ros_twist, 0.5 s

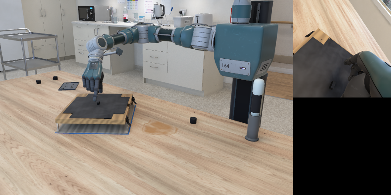R 503 -391 106, 1 2 -100, 75 66 2, 72, tips 15 -13 123, 15 105 124, 6 44 74, -10 40 66, -22 39 60. Base. Camera 1159 531 472, -68 -66 -32, -69 72 -1

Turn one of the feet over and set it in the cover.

twist: {linear: {x: -0.003, y: 0.000, z: 0.055}, angular: {x: 0.00, y: 0.00, z: 0.00}}
gripper: {position: 0.072}
thumb: {thumb_x: 0.000, thumb_y: 0.000, thumb_z: 0.000}
index: {index_x: 0.000, index_y: 0.000, index_z: 0.000}
middle: {middle_x: 0.000, middle_y: 0.000, middle_z: 0.000}
ring: {ring_x: 0.000, ring_y: 0.000, ring_z: 0.000}
little: {little_x: 0.000, little_y: 0.000, little_z: 0.000}
cmd_vel: {linear: {x: 0.000, y: 0.000}, angular: {z: 0.000}}
